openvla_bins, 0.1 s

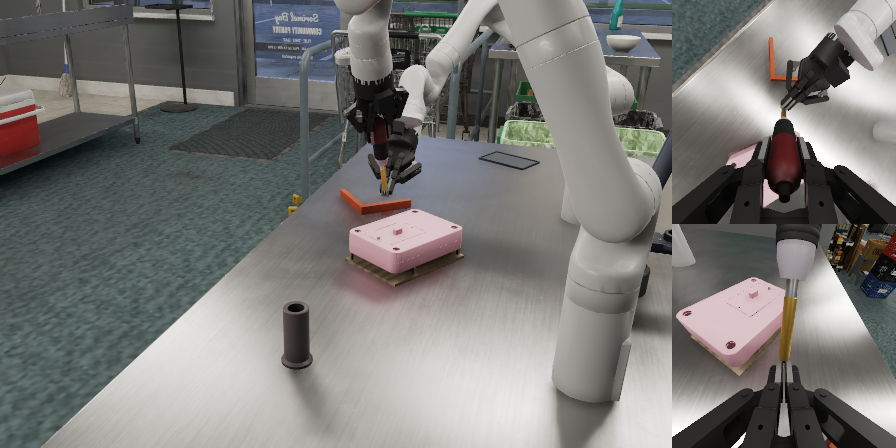R 114 -85 1438, -29 81 -51, -95 -20 23, 2. L 84 -186 1294, 13 65 75, 91 -38 17, 29. Camera 579, 0 -92 -39

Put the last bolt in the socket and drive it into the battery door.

128 128 128 127 131 125 3 128 127 128 124 109 108 0
